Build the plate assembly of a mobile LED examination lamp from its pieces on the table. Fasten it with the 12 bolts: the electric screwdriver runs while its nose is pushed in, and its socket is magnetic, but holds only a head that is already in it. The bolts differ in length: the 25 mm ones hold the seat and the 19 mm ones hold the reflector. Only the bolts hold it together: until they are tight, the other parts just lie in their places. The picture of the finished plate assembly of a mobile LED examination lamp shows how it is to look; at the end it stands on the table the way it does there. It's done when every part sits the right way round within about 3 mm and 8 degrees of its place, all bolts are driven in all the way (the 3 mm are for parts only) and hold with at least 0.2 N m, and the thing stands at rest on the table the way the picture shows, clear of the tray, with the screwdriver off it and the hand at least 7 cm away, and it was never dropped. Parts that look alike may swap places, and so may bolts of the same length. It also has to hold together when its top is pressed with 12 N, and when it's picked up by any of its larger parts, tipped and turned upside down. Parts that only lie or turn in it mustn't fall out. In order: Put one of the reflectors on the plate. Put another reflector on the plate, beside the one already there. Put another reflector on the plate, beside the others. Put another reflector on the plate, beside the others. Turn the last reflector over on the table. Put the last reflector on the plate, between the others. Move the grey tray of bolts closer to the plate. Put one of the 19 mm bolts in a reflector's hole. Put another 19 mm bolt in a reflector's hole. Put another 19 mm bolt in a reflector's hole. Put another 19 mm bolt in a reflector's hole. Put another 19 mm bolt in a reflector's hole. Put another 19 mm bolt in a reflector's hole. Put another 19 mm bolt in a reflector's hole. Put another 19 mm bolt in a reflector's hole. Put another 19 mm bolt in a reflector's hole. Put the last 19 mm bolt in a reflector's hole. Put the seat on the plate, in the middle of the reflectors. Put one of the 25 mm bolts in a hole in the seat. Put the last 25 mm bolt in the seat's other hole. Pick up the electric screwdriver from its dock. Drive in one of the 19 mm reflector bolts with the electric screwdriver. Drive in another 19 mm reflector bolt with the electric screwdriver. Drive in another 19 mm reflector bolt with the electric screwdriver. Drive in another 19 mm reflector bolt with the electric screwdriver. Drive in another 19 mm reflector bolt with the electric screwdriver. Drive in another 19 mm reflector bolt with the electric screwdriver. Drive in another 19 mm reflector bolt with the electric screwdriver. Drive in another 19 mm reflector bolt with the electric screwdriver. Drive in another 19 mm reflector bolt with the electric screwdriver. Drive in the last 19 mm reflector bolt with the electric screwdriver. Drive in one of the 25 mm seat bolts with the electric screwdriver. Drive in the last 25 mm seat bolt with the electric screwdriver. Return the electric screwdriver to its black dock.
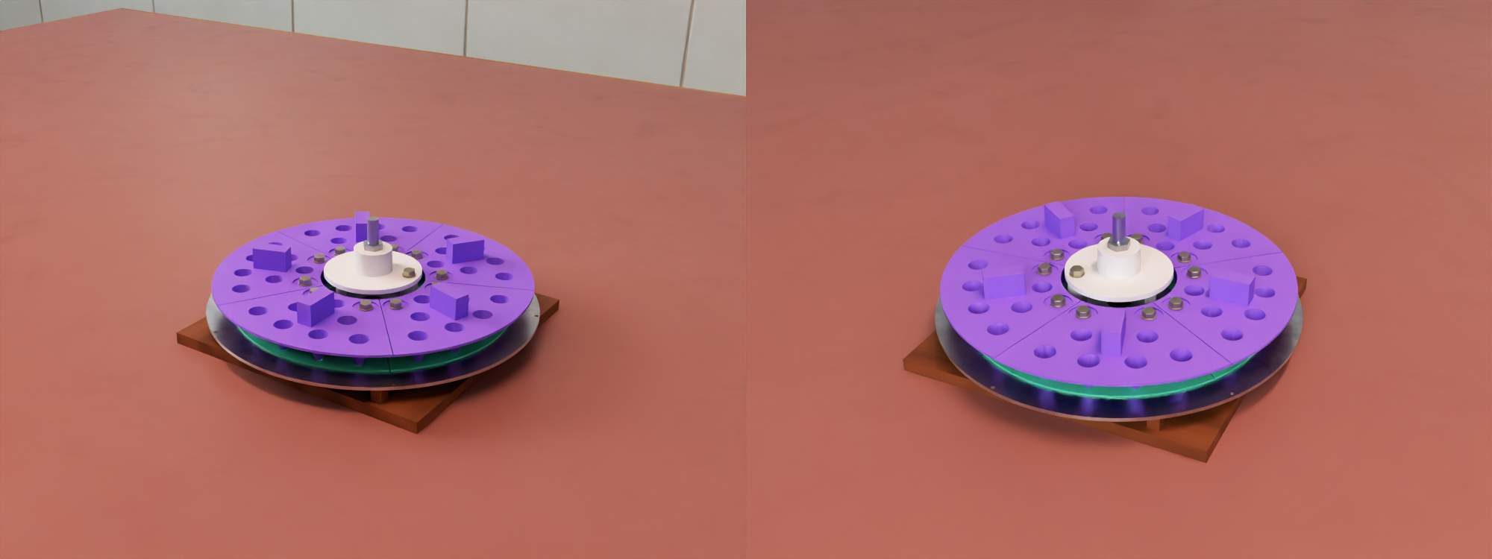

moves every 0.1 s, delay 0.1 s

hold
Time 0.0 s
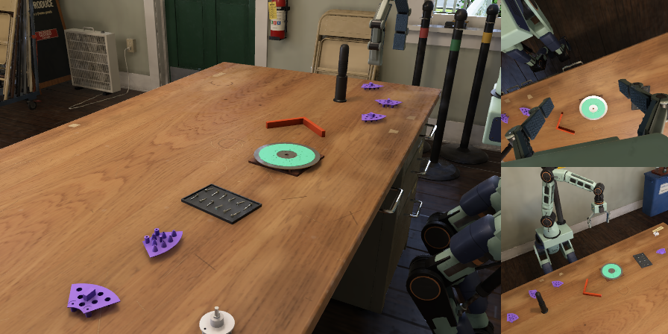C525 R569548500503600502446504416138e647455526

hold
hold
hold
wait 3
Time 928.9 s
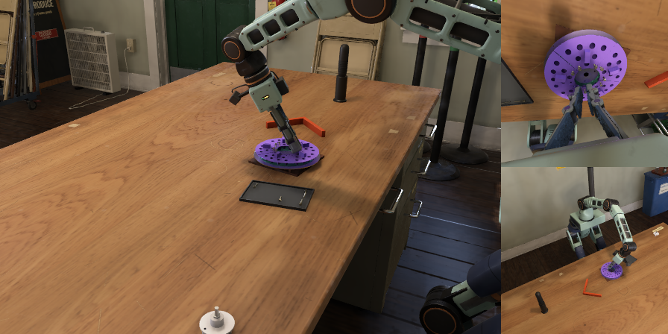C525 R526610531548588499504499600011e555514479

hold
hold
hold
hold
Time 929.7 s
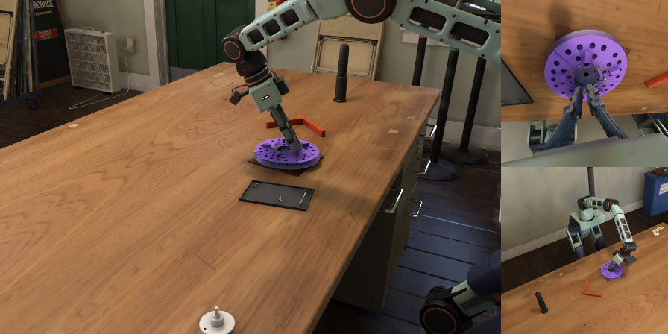C525 R526610531548588499504499600011e555514479

hold
hold
hold
hold
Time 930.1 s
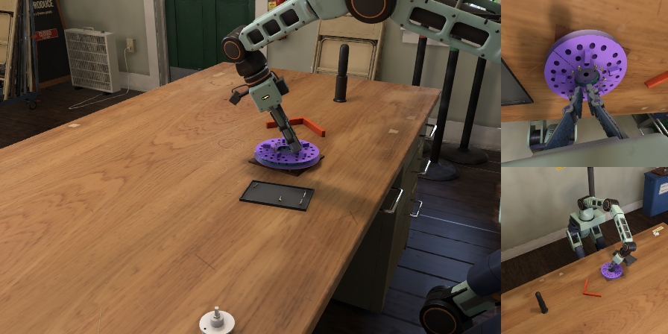C525 R526610531548588499504499600011e555514479

hold
hold
hold
hold
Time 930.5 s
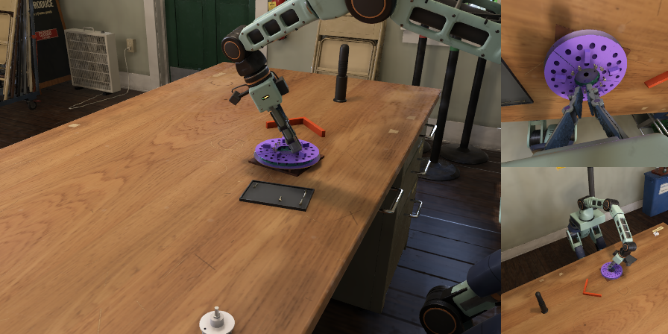C525 R526610531548588499504499600011e555514479

hold
hold
hold
hold
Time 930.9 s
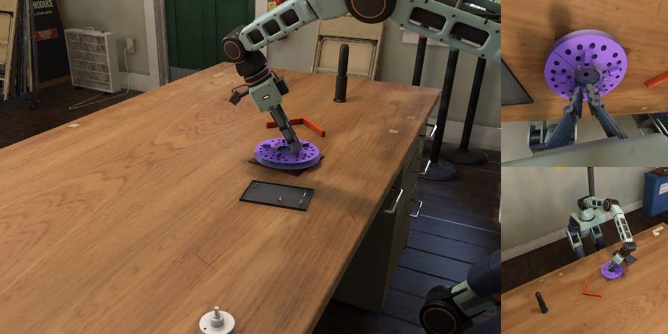C525 R526610531548588499504499600011e555514479

hold
hold
hold
hold
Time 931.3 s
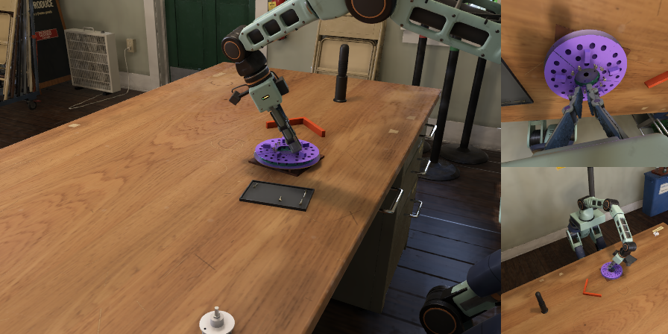C525 R526610531548588499504499600011e555514479

hold
hold
hold
hold
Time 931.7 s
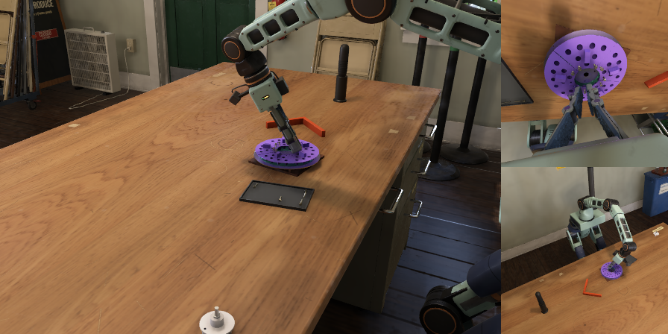C525 R526610531548588499504499600011e555514479

hold
hold
hold
hold
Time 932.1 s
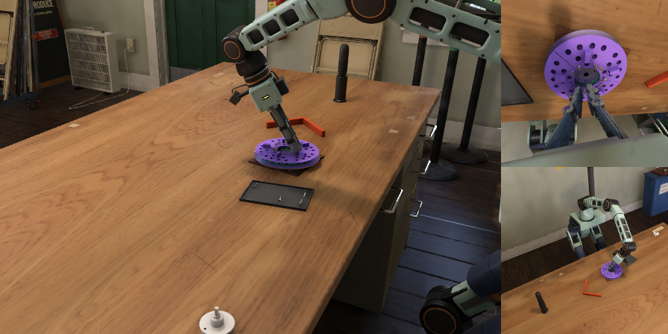C525 R526610531548588499504499600011e555514479

hold
hold
hold
hold
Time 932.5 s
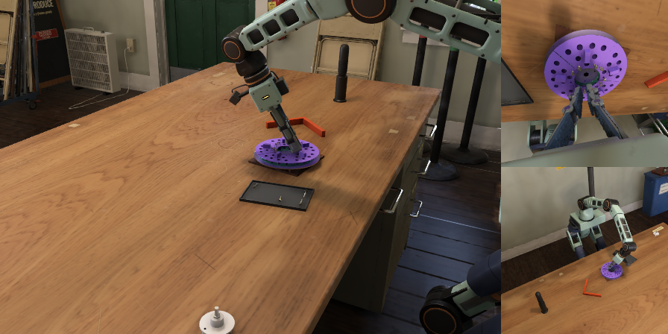C525 R526610531548588499504499600011e555514479

hold
R500499500
R499497500
R500493500
